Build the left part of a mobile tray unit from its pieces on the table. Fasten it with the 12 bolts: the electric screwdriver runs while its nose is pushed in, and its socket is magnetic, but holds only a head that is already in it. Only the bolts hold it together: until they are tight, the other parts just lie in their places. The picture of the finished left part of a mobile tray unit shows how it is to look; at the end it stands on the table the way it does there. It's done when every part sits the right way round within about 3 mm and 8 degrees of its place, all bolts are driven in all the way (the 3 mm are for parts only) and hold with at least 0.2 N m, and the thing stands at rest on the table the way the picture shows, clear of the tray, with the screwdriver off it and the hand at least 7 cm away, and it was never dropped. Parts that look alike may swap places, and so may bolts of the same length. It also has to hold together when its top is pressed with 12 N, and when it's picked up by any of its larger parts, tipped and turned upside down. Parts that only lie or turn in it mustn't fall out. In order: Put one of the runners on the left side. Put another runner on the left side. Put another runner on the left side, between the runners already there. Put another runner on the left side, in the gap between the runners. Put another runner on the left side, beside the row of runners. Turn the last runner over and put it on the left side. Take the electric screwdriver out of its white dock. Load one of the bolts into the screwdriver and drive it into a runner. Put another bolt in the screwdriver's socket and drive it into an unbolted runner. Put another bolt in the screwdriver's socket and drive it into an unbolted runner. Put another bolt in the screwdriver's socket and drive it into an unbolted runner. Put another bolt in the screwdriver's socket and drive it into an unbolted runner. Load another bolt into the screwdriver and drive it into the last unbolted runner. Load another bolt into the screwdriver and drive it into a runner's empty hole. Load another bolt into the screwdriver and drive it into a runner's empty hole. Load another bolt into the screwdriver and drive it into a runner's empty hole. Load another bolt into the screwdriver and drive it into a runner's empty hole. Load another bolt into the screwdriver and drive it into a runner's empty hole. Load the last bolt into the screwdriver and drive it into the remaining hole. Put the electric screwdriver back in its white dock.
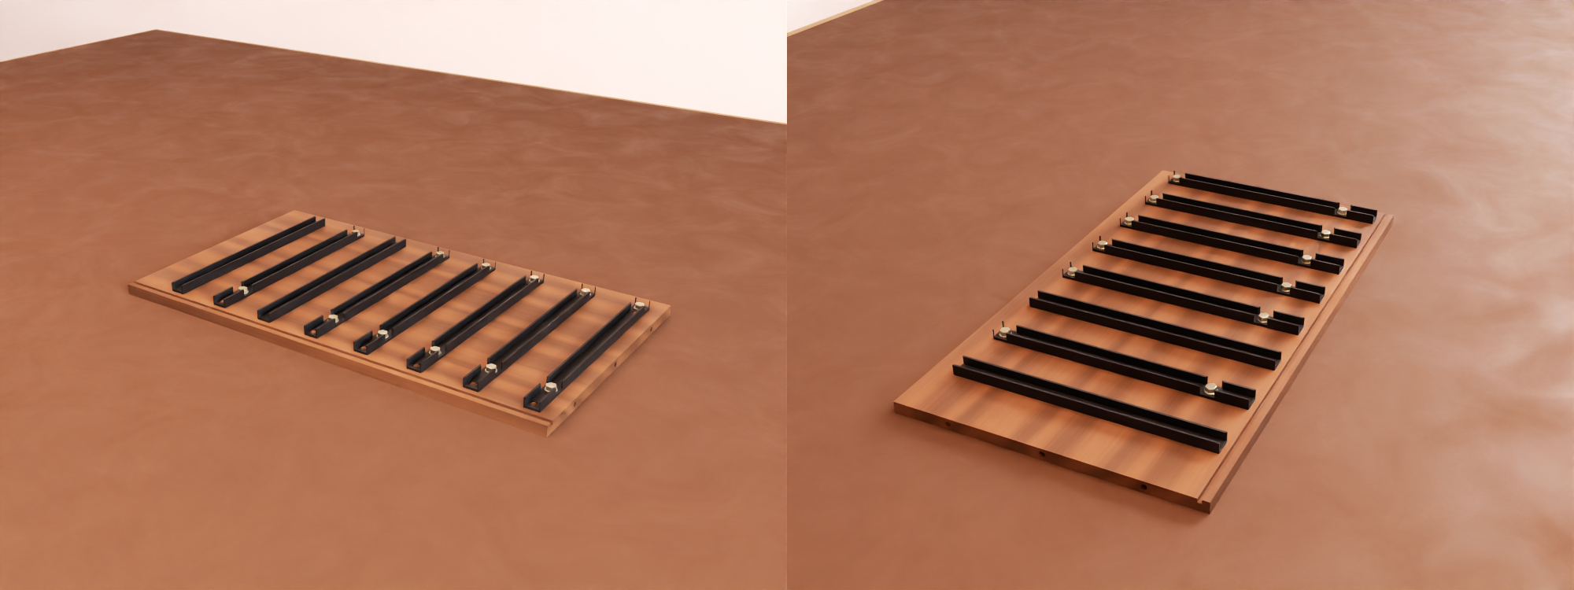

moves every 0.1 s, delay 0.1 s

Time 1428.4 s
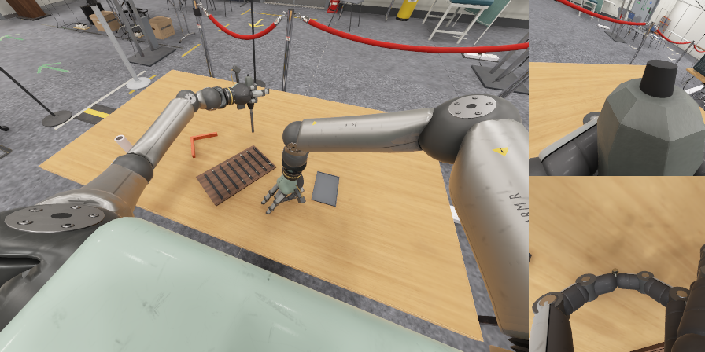C555 R521654324500599487407495463000t500492629i523590639m500506630r477591639e573544295 L499600421584515552554469422000t500504640i523533549m500518574r477533549e409597313 E520555

Rr500497502 Li494455472m506471447r507452471
Rr500496502 Li494455472m506471447r507452471
Rr500497502 Li494455472m506471447r507452471
Rr500497501 Li494455472m506471447r507452471
Rr500497501 Li494455472m506471447r507452471
Li494455472m506471447r507452471
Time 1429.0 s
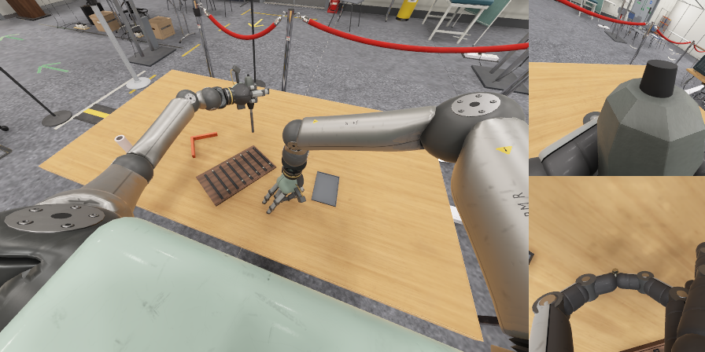C555 R521653324500599487407495463000t500492629i523588641m500506630r477585642e573543295 L499600421584515552554469422000t500504640i523533549m500518574r477533549e409597313 E520555

Rr500497501 Li494455472m506471447r507452471
Li494455472m506471447r507452471
Li494455472m506471447r507452471
Li494455472m506471447r507452471
Li494455472m506471447r507452471
Li494455472m506471447r507452471
Li494455472m506471447r507452471
Li494455472m506471447r507452471
Li494455472m506471447r507452471
Li494455472m506471447r507452471
Li494455472m506471447r507452471
Li494455472m506471447r507452471
Li494455472m506471447r507452471
Li494455472m506471447r507452471
Li494455472m506471447r507452471
Li494455472m506471447r507452471
Li494455472m506471447r507452471
Li494455472m506471447r507452471
Rt500503498 Li494455472m506471447r507452471
Li494455472m506471447r507452471
Rm500496498 Li494455472m506471447r507452471
Li494455472m506471447r507452471
Li494455472m506471447r507452471
Li494455472m506471447r507452471
Li494455472m506471447r507452471
Li494455472m506471447r507452471
R503498499 Li494455472m506471447r507452471
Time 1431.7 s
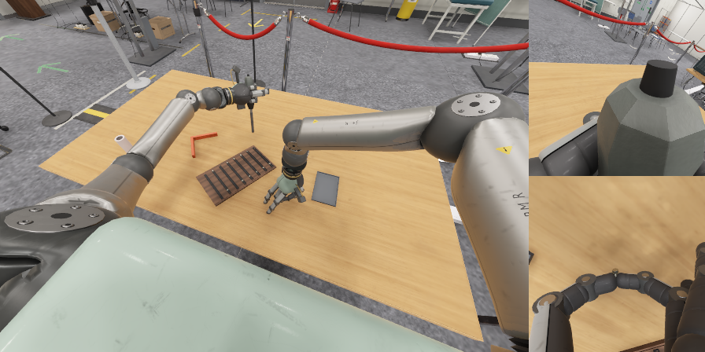C555 R521653324500599487407495463000t500492629i523588641m500506630r477582643e573543295 L499600421584515552554469422000t500504640i523533549m500518574r477533549e409597313 E520555

R508495498500501500500 Li494455472m506471447r507452471
R516492496500503500500 Li494455472m506471447r507452471
R526489494501505500500 Li494455472m506471447r507452471
R536486493501507500500 Li494455472m506471447r507452471
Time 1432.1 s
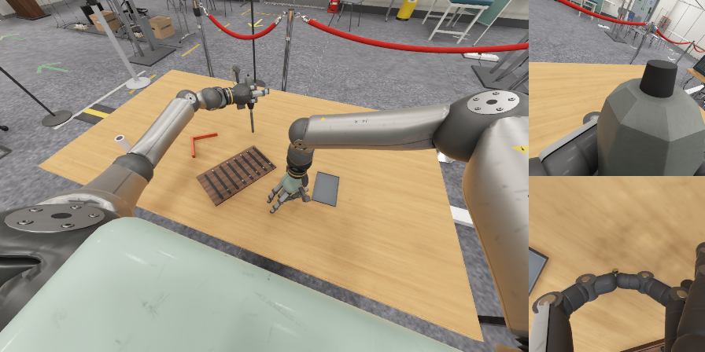C555 R526651323500599487406495466000t500492629i523588641m500506630r477582643e576542294 L499600421584515552554469422000t500504640i523533549m500518574r477533549e410597313 E520555

R544482492501508500500 Li494455472m506471447r507452471
R549480491502509499500 Li494455472m506471447r507452471
R549481489502509499500e540485477 Li494455472m506471447r507452471
R551482489501509499500 Li494455472m506471447r507452471
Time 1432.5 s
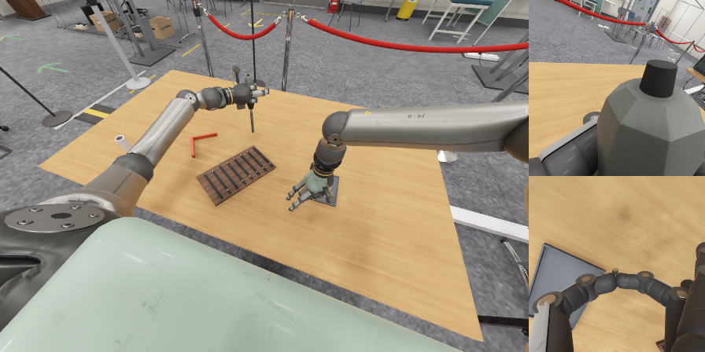C555 R545644320499600490403497477000t500492629i523588641m500506630r477582643e594537287 L499599421584515552554469422000t500504640i523533549m500518574r477533549e409597313 E520555

R551483489501509500500 L500498499i494455472m506471447r507452471
R553484490502510499500 Li494455472m506471447r507452471
R553485489501510499500e532489470 Li494455472m506471447r507452471
R553486488501509499500 Li494455472m506471447r507452471
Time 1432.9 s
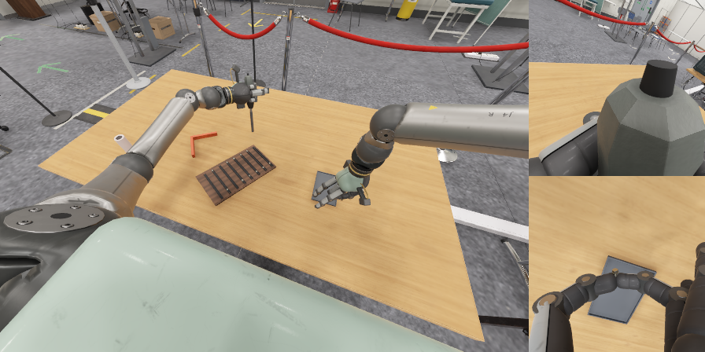C555 R567636316498600493400498492000t500492629i523588641m500506630r477582643e611531274 L499599421584515552554469422000t500504640i523533549m500518574r477533549e409597314 E520555

R552487488502509499500 Li494455472m506471447r507452471
R553489487502510499500 Li494455472m506471447r507452471
R553491489501510499500e521497468 Li494455472m506471447r507452471
R553493489501510499500 Li494455472m506471447r507452471
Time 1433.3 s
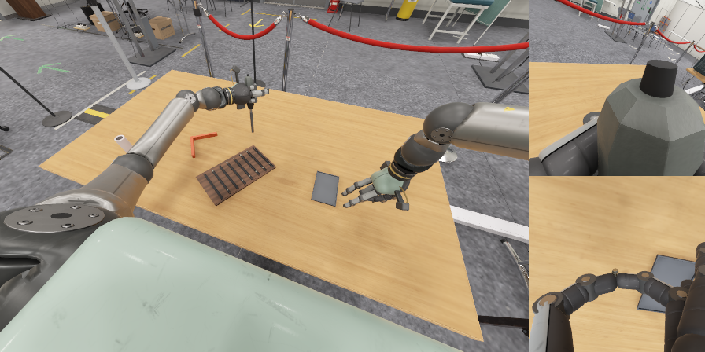C555 R590631312498600495400499506000t500492629i523588641m500506630r477582643e625528259 L499599421584515552554469422000t500504640i523533549m500518574r477533549e409597314 E520555

R553492490502510499500 Li494455472m506471447r507452471
R552493490502509499500e514500473 Li494455472m506471447r507452471
R553494489501509499500 Li494455472m506471447r507452471
R551494489501510499500 Li494455472m506471447r507452471
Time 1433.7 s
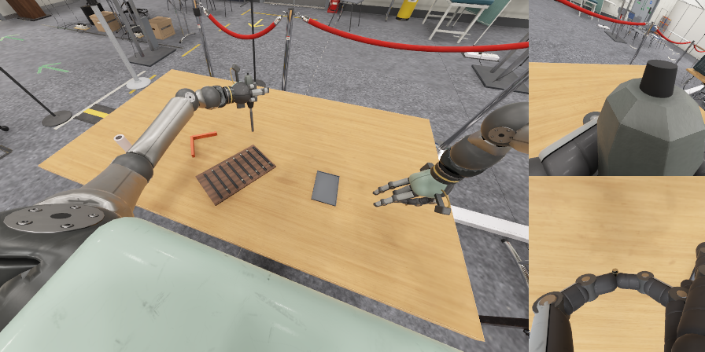C555 R613628308498600498402499520000t500492629i523588641m500506630r477582643e632527245 L499598421584515552554469422000t500504640i523533549m500518574r477533549e409596314 E520555

R544495490501509499500 Li494455472m506471447r507452471
R536495492501507499500 Li494455472m506471447r507452471
R525496494501505499500e502499493 Li494455472m506471447r507452471
R513498496 Li494455472m506471447r507452471
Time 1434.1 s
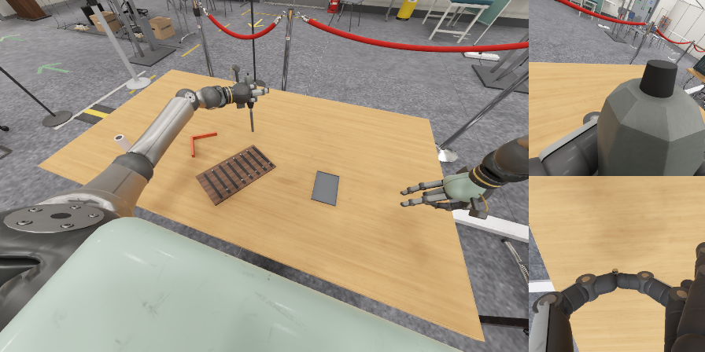C555 R632626304499600500405499532000t500492629i523588641m500506630r477582643e636529236 L499599421584515552554469422000t500504640i523533549m500518574r477533549e409596314 E520555

R505499498500501499500 Li494455472m506471447r507452471
R501499499 Li494455472m506471447r507452471
Li494455472m506471447r507452471
Li494455472m506471447r507452471
Li494455472m506471447r507452471
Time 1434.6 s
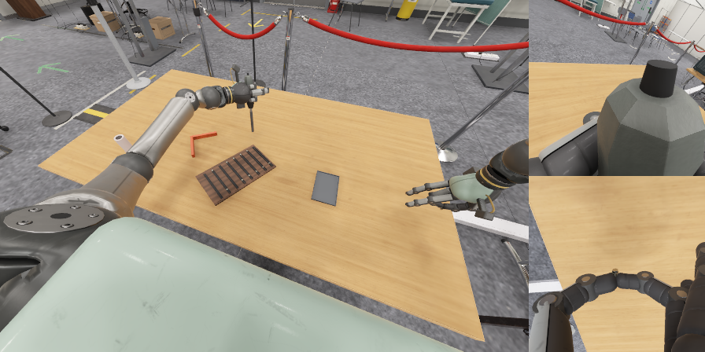C555 R634626304500600500406500534000t500492629i523588641m500506630r477582643e637528235 L499599421584515552554469422000t500504640i523533549m500518574r477533549e409596314 E520555

Li494455472m506471447r507452471
Li494455472m506471447r507452471
Li494455472m506471447r507452471
Li494455472m506471447r507452471
Li494455472m506471447r507452471
Li494455472m506471447r507452471
Li494455472m506471447r507452471
Li494455472m506471447r507452471
Li494455472m506471447r507452471
Li494455472m506471447r507452471
Li494455472m506471447r507452471
Li494455472m506471447r507452471
Li494455472m506471447r507452471
Li494455472m506471447r507452471
Li493455472m506471447r507452471
Li493455472m506471447r507452471
Li493455472m506471447r507452471
Li493455472m506471447r507452471
Li493455472m506471447r507452471
Li493455472m506471447r507452471
Li493455472m506471447r507452471
Li493455472m506471447r507452471
Li493455472m506471447r507452471
Li493455472m506471447r507452471
Li493455472m506471447r507452471
Li493455472m506471447r507452471
Li493455472m506471447r507452471
Li493455472m506471447r507452471
Li493455472m506471447r507452471
Li493455472m506471447r507452471
Li493455472m506471447r507452471
Rm500496499 Li493455472m506471447r507452471
Li493455472m506471447r507452471
Li493455472m506471447r507452471
Li493455472m506471447r507452471
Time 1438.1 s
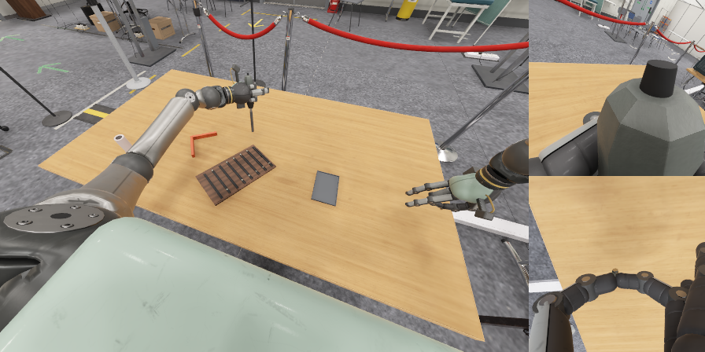C555 R634626304500600500406500534000t500492629i523588641m500506631r477582643e637528235 L499599421584515552554469422000t500504640i523533549m500518574r477533549e409596314 E520555

Li493455472m506471447r507452471
R499498499 L501497496500500501500i493455472m506471447r507452471
R496495502500499500500 L505494488503501502500i493455472m506471447r507452471
R491491506 L510491476508502503500i493455472m506471447r507452471
R483486512500497500500 L518486458514503505500i493455472m506471447r507452471
R476482518499496500500 L525483442520504507500i493455472m506471447r507452471e482511477
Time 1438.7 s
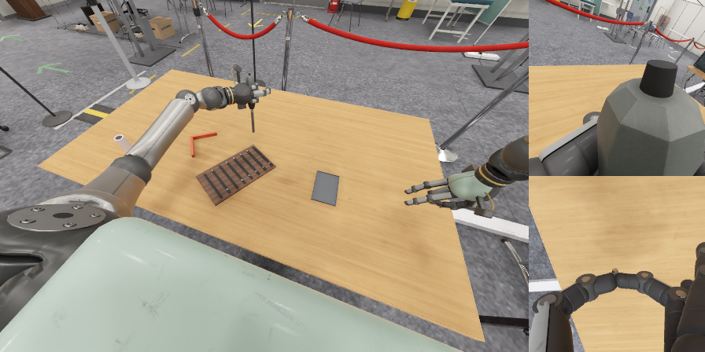C555 R633625305500600500406500533000t500491629i523588641m500505631r477582643e636527236 L500597418584514552554473420000t500504640i523533549m500518574r477533549e407598311 E520555

R470479522498495500500 L530484428525506508500i493455472m506471447r507452471
R464479525498495500500 L533489418528507509500i493455472m506471447r507452471
R461483525498495500500 L533493414529507509500i493455472m506471447r507452471e484512472
R459488524498494500500 L531497413530507509500i493455472m506471447r507452471
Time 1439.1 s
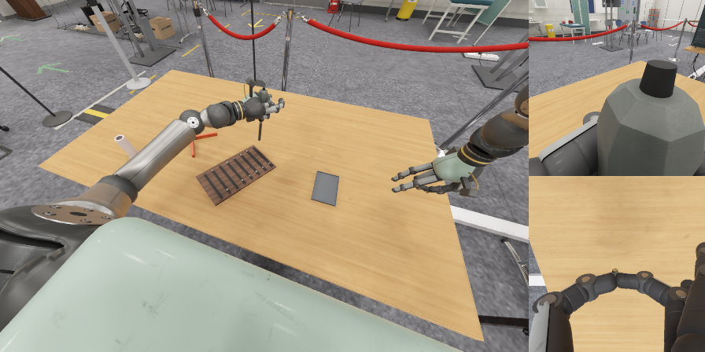C555 R620616315500600498403500526000t500491629i523588641m500505631r477582643e630523247 L514591387587506549548512413000t500504640i523533549m500518574r477533549e398604300 E520555

R457493523498494500500e475493534 L530505412530507510500i493455472m506471447r507452471
R455496521498494501500 L528512416530507510500i493455472m506471447r507452471
R453497520498494501500 L528520415530508510500i493455472m506471447r507452471
R454498518499494500500e468492530 L526526420530507509500i493455472m506471447r507452471e504519470
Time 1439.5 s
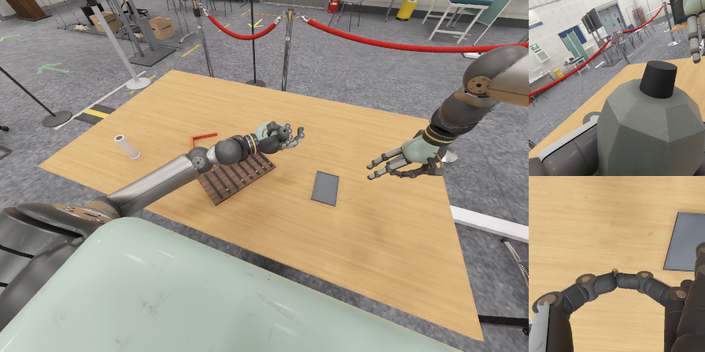C555 R601613326500600494402501517000t500491629i523588641m500505631r477582643e619519261 L528594349591499541534556424000t500504640i523533549m500518574r477533549e394610287 E520555

R453498517499494500500e465489528 L524531423530507509500i493455472m506471447r507452471
R452498514498494500500 L522536425530508510500i493455472m506471447r507452471
R451502511498494501500 L522543429530508510500i493455472m506471447r507452471
R452504509498494501500 L520545436529507510500i493455472m506471447r507452471
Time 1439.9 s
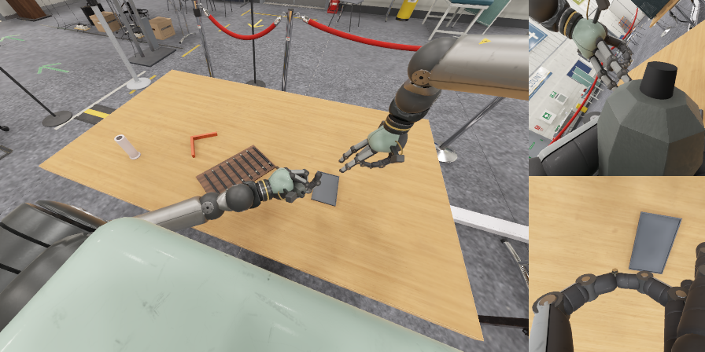C555 R580612333501600491400501508000t500491629i523588641m500505631r477582643e605516274 L539607315595496530518587454000t500504640i523533549m500518574r477533549e397618273 E520555

R451506506498494501500e467503522 L515544446527506509500i493455472m506471447r507452471
R450508504499494500500 L510539456523505508500i493455472m506471447r507452471
R450508502499494500500 L506528471516504506500i493455472m506471447r507452471
R450510500498494501500t500504497 L505517482510503504500i493455472m506471447r507452471
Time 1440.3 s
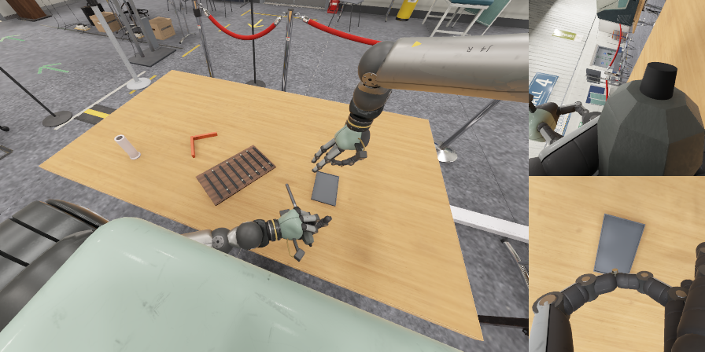C555 R559616337501599488400501499000t500491629i523588641m500505631r477582643e591518283 L546626292598498520504599491000t500504640i523533549m500518574r477533549e400623263 E520555

R451513500498494501500 L503508491505502503500i493455472m506471447r507452471
R454516499499494500500 L501501497i493455472m506471447r507452471
R455520496499494500500 Li493455472m506471447r507452471
R456523493499495501500 Li493455472m506471447r507452471
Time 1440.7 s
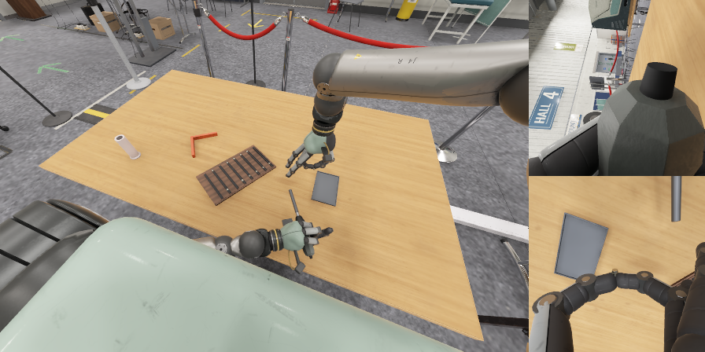C555 R538621337502599485401501490000t500492629i523588641m500505631r477582643e577523290 L547631287598500518500600500000t500504640i523533549m500518574r477533549e401624262 E520555

R463523490499496501500 Li493455472m506471447r507452471
R472519488499496500500e480512506 Li493455472m506471447r507452471
R482513486 Li493455472m506471447r507452471
R490508485500499501500 L501499499501500501500i493455472m506471447r507452471
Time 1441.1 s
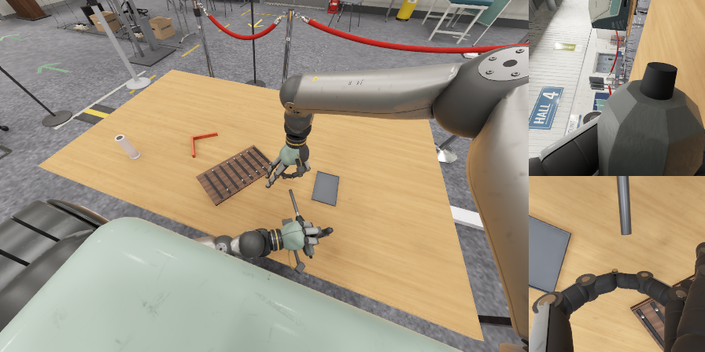C555 R522631333503599483401500483000t500492629i523588641m500505631r477582643e566530294 L547631287598500518500600500000t500504640i523533549m500518574r477533549e401624262 E520555

R497503487500499501500 Li493455472m506471447r507452471
R500499491 Li493455472m506471447r507452471
R501498495 Li493455472m506471447r507452471
Li493455472m506471447r507452471
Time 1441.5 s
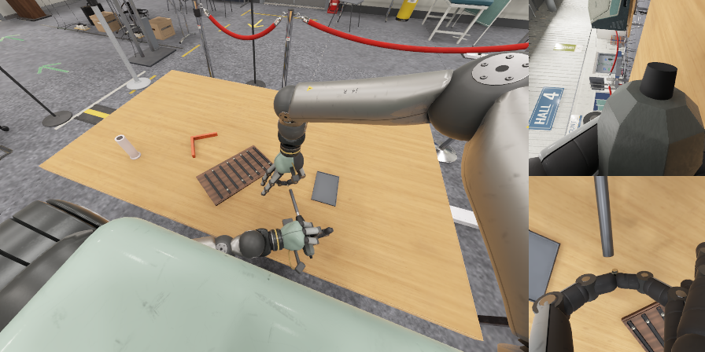C555 R519633328503599483402500482000t500492629i523588641m500505631r477582643e567531295 L547631287598500518500600500000t500504640i523533549m500518574r477533549e401624262 E520555

Li493455472m506471447r507452471
Li493455472m506471447r507452471
Li493455472m506471447r507452471
Li493455472m506471447r507452471
Li493455472m506471447r507452471
Li493455472m506471447r507452471
Li493455472m506471447r507452471
Li493455472m506471447r507452471
Li493455472m506471447r507452471
Li493455472m506471447r507452471
Li493455472m506471447r507452471
Li493455472m506471447r507452471
Li493455472m506471447r507452471
Li493455472m506471447r507452471
Li493455472m506471447r507452471
Li493455472m506471447r507452471
Li493455472m506471447r507452471
Li493455472m506471447r507452471
Li493455472m506471447r507452471
Li493455472m506471447r507452471
Li493455472m506471447r507452471
Li493455472m506471447r507452471
Li493455472m506471447r507452471
Li493455472m506471447r507452471
Li493455472m506471447r507452471
Li493455472m506471447r507452471
Li493455472m506471447r507452471
Li493455472m506471447r507452471
Li493455472m506471447r507452471
Li493455472m506471447r507452471
Li493455472m506471447r507452471
Li493455472m506471447r507452471
Li493455472m506471447r507452471
Li493455472m506471447r507452471
Li493455472m506471447r507452471
Li493455472m506471447r507452471
Li493455472m506471447r507452471
Li493455472m506471447r507452471
Li493455472m506471447r507452471
Li493455472m506471447r507452471
Li493455472m506471447r507452471
Li493455472m506471447r507452471
Li493455472m506471447r507452471
Li493455472m506471447r507452471
Li493455472m506471447r507452471
R501500498500500499500m500497499 Li493455472m506471447r507452471
R501499497500500496500t500503497r500501500 Li493455472m506471447r507452471
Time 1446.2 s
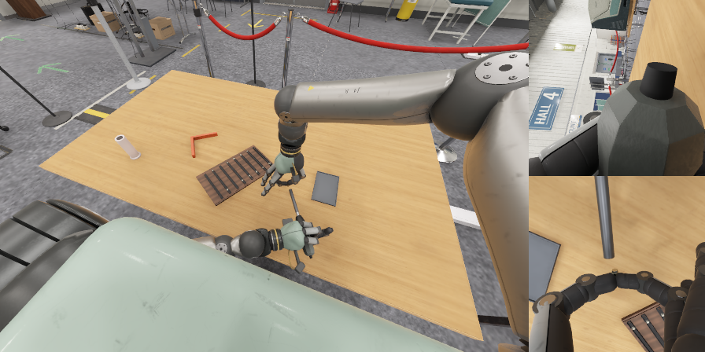C555 R519633328503599483402500482000t500492629i523588641m500505631r477582643e567531294 L547631287598500518500600500000t500504640i523533549m500518574r477533549e401624262 E520555

R502498496500500494500m500498499r500502500 Li493455472m506471447r507452471
R502498495500499491500i500501499r500502499 L500499498i493455472m506471447r507452471
R502498494500499489500 Li493455472m506471447r507452471
R502498495500499490500r500501499e473493499 Li493455472m506471447r507452471
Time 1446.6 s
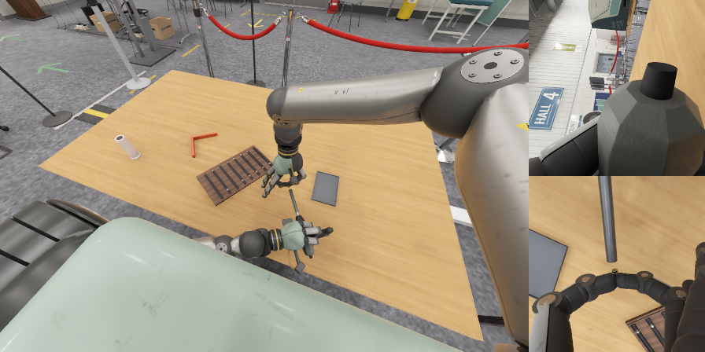C555 R520633327512598483402508481000t500491629i523588641m500505631r477584642e561530295 L547631287598500518500600500000t500504640i523533549m500518574r477533549e401624262 E520555

R502498495500499493500i500499500r500502499 Li493455472m506471447r507452471
R502498495500500496500i500498501e489493498 Li493455472m506471447r507452471
R502500495i500498501 Li493455472m506471447r507452471
R502501497 Li493455472m506471447r507452471
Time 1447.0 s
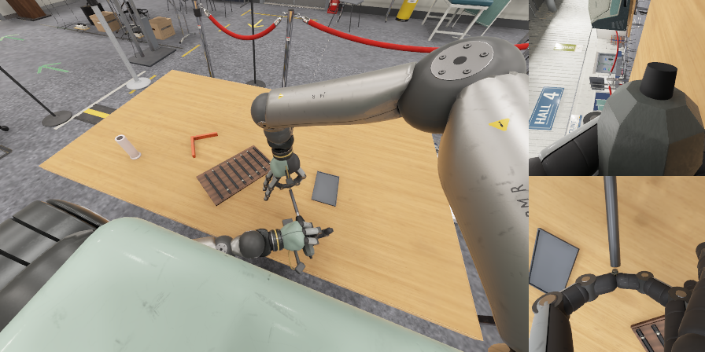C555 R521633325522596483404519480000t500491629i523587640m500505630r477585641e554527294 L547631287598500518500600500000t500504640i523533549m500518574r477533549e402624262 E520555

R501502497 Li493455472m506471447r507452471
R501501497501500501500 Li493455472m506471447r507452471
R501501497503500501500 L500500500500500502500i493455472m506471447r507452471
R501501497505500500500t500503498r500501500 L500503500499500507500i493455472m506471447r507452471
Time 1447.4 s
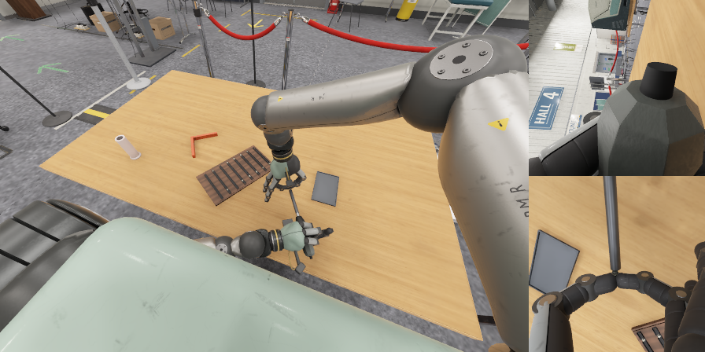C555 R521634325522596483404519480000t500491628i523586641m500506630r477586641e554527294 L547632287598500518500600500000t500504640i523533549m500518574r477533549e402624261 E520555

R501500497507500501500 L500506500498500513500i493455472m506471447r507452471
R501498497509500502500 L500508500498501517500i493455472m506471447r507452471
R501497496509500502500e514491496 L500510500498501519500i493455472m506471447r507452471
R501498496506500501500 L498510500497501520500i493455472m506471447r507452471
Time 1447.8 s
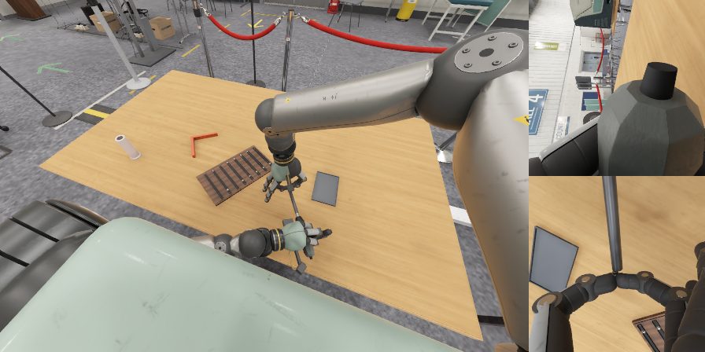C555 R521634325521598493403519482000t500491629i523586641m500506630r477587641e559526294 L547635287597515518485599497000t500504640i523533549m500518574r477533549e402624263 E520555

R500499497 L497509500497501521500i493455472m506471447r507452471
L497508501497501521500i493455472m506471447r507452471
L497509500497501520500i493455472m506471447r507452471
L495510499496501520500i493455472m506471447r507452471
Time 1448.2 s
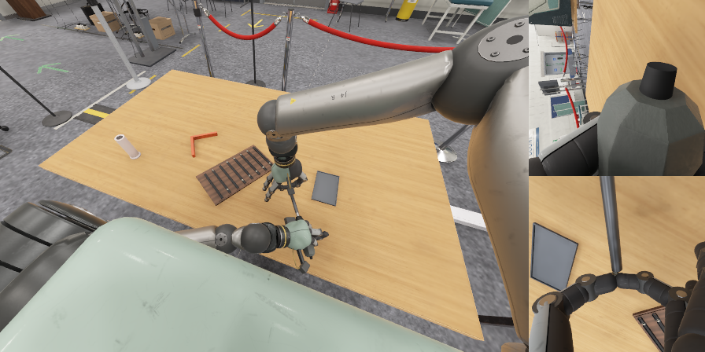C555 R521633325520598498403519483000t500492629i523586641m500506630r477587641e561523293 L546639287589542516458591493000t500504640i523533549m500518574r477533549e405624269 E520555

L495509499496501520500i493455472m506471447r507452471
L494508499497501519500i493455472m506471447r507452471e532495545
L494508499498501518500i493455472m506471447r507452471e539490553
L494509499497501518500i493455472m506471447r507452471e550485559
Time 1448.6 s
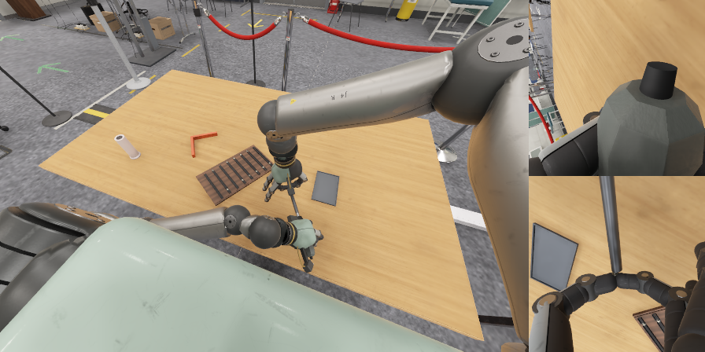C555 R521633324520598498403519483000t500492629i523586641m500506630r477587641e560524293 L544643286575565513436576489000t500504640i523533549m500518574r477533549e415624283 E520555

L494509499497501517500i493455472m506471447r507452471e560480559
L494507501498500515500i493455472m506471447r507452471e554478549
L496504502499500510500i493455472m506471447r507452471
R500499500 L498501502500500505500i493455472m506471447r507452471
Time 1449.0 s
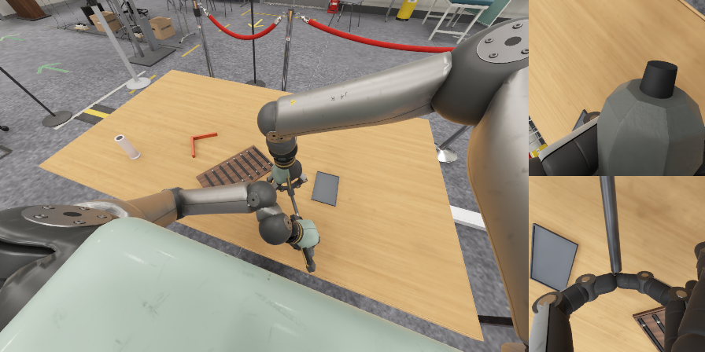C555 R521633324520598498403519483000t500492629i523586641m500506630r477587641e560524293 L541647285560579511422561486000t500504640i523533549m500518574r477533549e434618303 E520555

R498499503 Li493455472m506471447r507452471
R498499507 Li493455472m506471447r507452471
R499499510 Li493455472m506471447r507452471
R499500509 Li493455472m506471447r507452471
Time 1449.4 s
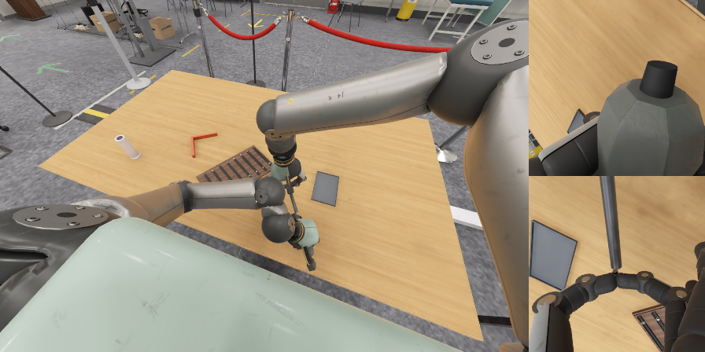C555 R520633326520598498403519483000t500491629i523586641m500506630r477587641e559524293 L540648286557582511420558486000t500504640i523533549m500518574r477533549e438616306 E520555

Li493455472m506471447r507452471
Li493455472m506471447r507452471
Li493455472m506471447r507452471
R501499499 Li493455472m506471447r507452471
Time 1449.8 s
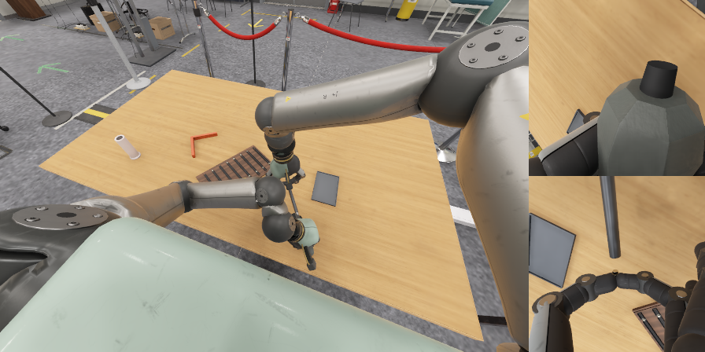C555 R520633329520598498403519483000t500491629i523586641m500506630r477587641e558525293 L540648286557582510419558486000t500504640i523533549m500518574r477533549e438616306 E520555

Li493455472m506471447r507452471
Li493455472m506471447r507452471
Li493455472m506471447r507452471
Li493455472m506471447r507452471
Li493455472m506471447r507452471
Li493455472m506471447r507452471
Li493455472m506471447r507452471
Li493455472m506471447r507452471
Li493455472m506471447r507452471
Li493455472m506471447r507452471
Li493455472m506471447r507452471
Li493455472m506471447r507452471
Li493455472m506471447r507452471
Li493455472m506471447r507452471
Li493455472m506471447r507452471
Li493455472m506471447r507452471
Li493455472m506471447r507452471
Li493455472m506471447r507452471
Li493455472m506471447r507452471
Li493455472m506471447r507452471
Li493455472m506471447r507452471
Li493455472m506471447r507452471
Li493455472m506471447r507452471
Li493455472m506471447r507452471
Li493455472m506471447r507452471
Li493455472m506471447r507452471
Li493455472m506471447r507452471
Li493455472m506471447r507452471
Li493455472m506471447r507452471
Li493455472m506471447r507452471
Li493455472m506471447r507452471
Li493455472m506471447r507452471
Li493455472m506471447r507452471
Li493455472m506471447r507452471
Li493455472m506471447r507452471
Li493455472m506471447r507452471
Li493455472m506471447r507452471
Li493455472m506471447r507452471
Li493455472m506471447r507452471
Li493455472m506471447r507452471
Li493455472m506471447r507452471
Li493455472m506471447r507452471
Li493455472m506471447r507452471
Li493455472m506471447r507452471
Li493455472m506471447r507452471
R500499498 Li493455472m506471447r507452471
R500498495496499500500 Li493455472m506471447r507452471
R500497492492497499500 Li493455472m506471447r507452471
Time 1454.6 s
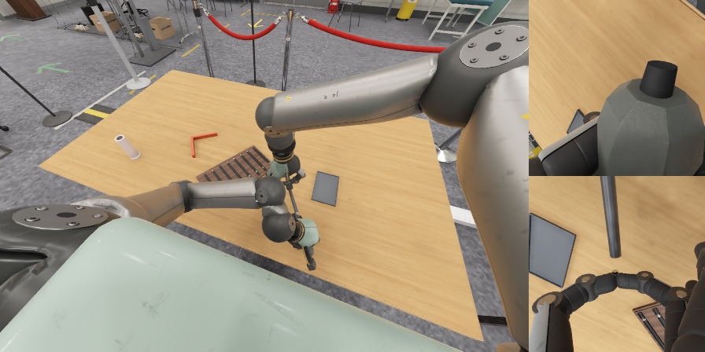C555 R520633329520598498403519483000t500491629i523586641m500506630r477587641e558525293 L540648286557582510419558486000t500504640i523533549m500518574r477533549e438616306 E520555

R500497491490497498500 Li493455472m506471447r507452471
R500497491490497498500 Li493455472m506471447r507452471
R501498492494498499500 Li493455472m506471447r507452471
R502499494 Li493455472m506471447r507452471
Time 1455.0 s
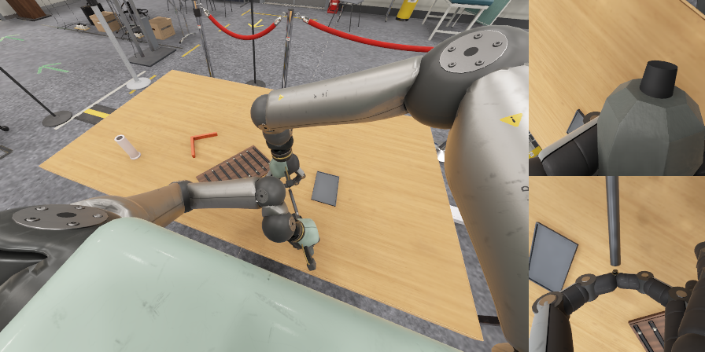C555 R520632325522596486405519477000t500492629i523586641m500506630r477587641e553526294 L540648286557582510419558486000t500504640i523533549m500518574r477533549e438616306 E520555

R502500495 Li493455472m506471447r507452471
R501501496 Li493455472m506471447r507452471
R500502496 Li493455472m506471447r507452471
R500503496502500500500 Li493455472m506471447r507452471
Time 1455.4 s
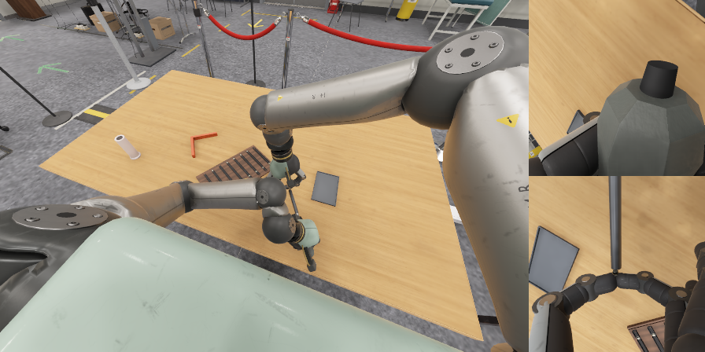C555 R520632324523596484405518476000t500491629i523586641m500506630r477587641e553526294 L540648286557582511419558486000t500504640i523533549m500518574r477533549e438616306 E520555

R501502496504500501500 L503497500500501495500i493455472m506471447r507452471e477502496
R501500496506500501500 L506495500501501490500i493455472m506471447r507452471
R500499497508500501500 L505493501502501487500i493455472m506471447r507452471e446514465
R500498497509500502500 L505491501502501485500i493455472m506471447r507452471e443516452
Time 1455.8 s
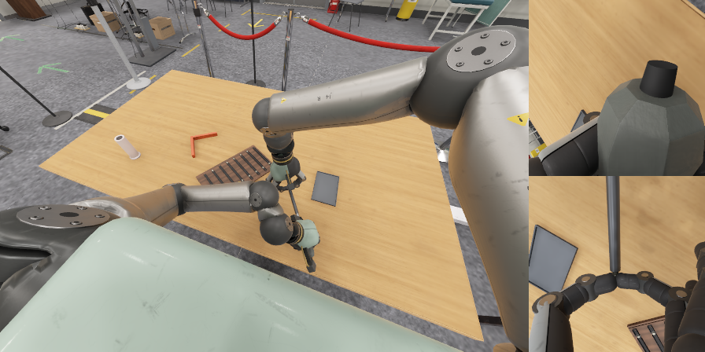C555 R520633324522597489405519477000t500491629i523586641m500506630r477587641e556525293 L541647285562578512423563487000t500504640i523533549m500518574r477533549e431617303 E520555

R499498497508500502500 L505491502503501483500i493455472m506471447r507452471
R500498497 L506490503504501481500i493455472m506471447r507452471e458504461
L505490503504500480500i493455472m506471447r507452471
R499498499 L505490502504500480500i493455472m506471447r507452471
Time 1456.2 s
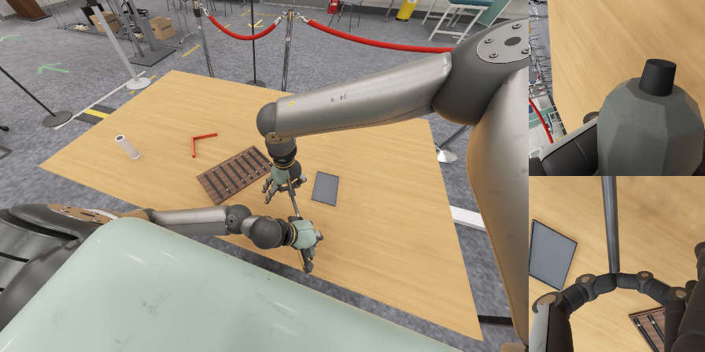C555 R521633324520598499404519479000t500491629i523586641m500505631r477587641e561524293 L544643286578561514440579490000t500504640i523533549m500518574r477533549e411622284 E520555

L505490501504501480500i493455472m506471447r507452471
L504489500504501480500i493455472m506471447r507452471
R500499497 L502489500503501481500i493455472m506471447r507452471
L502488499503501481500i493455472m506471447r507452471
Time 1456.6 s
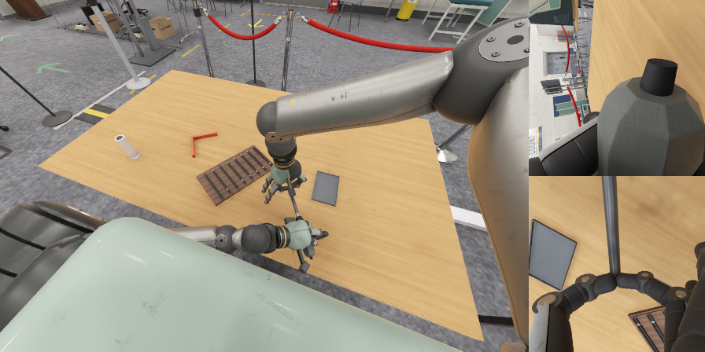C555 R520633324520598499404519479000t500491629i523586641m500506631r477587641e561523293 L546639287591538518462592495000t500504640i523533549m500518574r477533549e403622272 E520555

L501488500503501481500i493455472m506471447r507452471
L501488499503502481500i493455472m506471447r507452471
R501499498 L500491499503502485500i493455472m506471447r507452471
L500495500i493455472m506471447r507452471
